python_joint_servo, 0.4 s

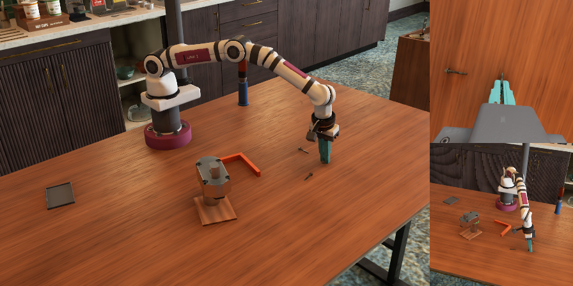R joints -25 70 49 -5 68 -101, 490 282 16, -4 21 -98, 99 16 -1, 4. Camera 1208 -676 737, -70 52 -49, 61 79 -5
arm.servo_j([-0.435, 1.223, 0.860, -0.086, 1.194, -1.756])
arm.gripper.move(0.004)

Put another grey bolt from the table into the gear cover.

arm.servo_j([-0.432, 1.115, 0.980, -0.110, 1.142, -1.729])
arm.gripper.move(0.000)
